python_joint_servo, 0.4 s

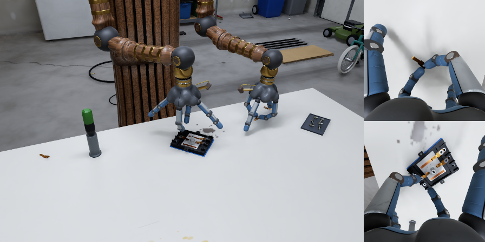R joints -22 -1 -8 99 1 -97 70, 469 -1 88, 0 3 -100, 77 -63 -2, 34, tips 0 -27 179, 146 0 158, 0 27 179, -146 0 157. L joints -12 -7 28 97 7 -91 15, 460 367 28, 0 -5 -100, -85 -52 3, 7, tips 0 14 162, 121 0 175, 0 -13 161, -132 0 169. Torso joints 583. Base. Camera 1364 -362 745, -77 30 -56, 36 93 1
right.servo_j([-0.391, -0.014, -0.145, 1.729, 0.022, -1.696, 1.224])
right.gripper.move(0.034)
right.move_thumb(0.000, -0.027, 0.179)
right.move_index(0.146, 0.000, 0.158)
right.move_middle(0.000, 0.027, 0.179)
right.move_ring(-0.146, 0.000, 0.157)
left.servo_j([-0.204, -0.129, 0.490, 1.686, 0.114, -1.584, 0.265])
left.gripper.move(0.007)
left.move_thumb(0.000, 0.014, 0.162)
left.move_index(0.121, 0.000, 0.175)
left.move_middle(0.000, -0.013, 0.161)
left.move_ring(-0.132, 0.000, 0.169)
torso.move(0.583)
base.move(0.000, 0.000, 0.000)

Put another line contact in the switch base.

right.servo_j([-0.359, -0.010, -0.116, 1.876, 0.166, -1.766, 0.785])
right.gripper.move(0.035)
left.servo_j([-0.196, -0.068, 0.521, 1.703, 0.314, -1.728, -0.101])
left.gripper.move(0.000)
left.move_thumb(0.000, 0.011, 0.160)
left.move_index(0.120, 0.000, 0.174)
left.move_middle(-0.001, -0.010, 0.160)
left.move_ring(-0.133, 0.000, 0.169)
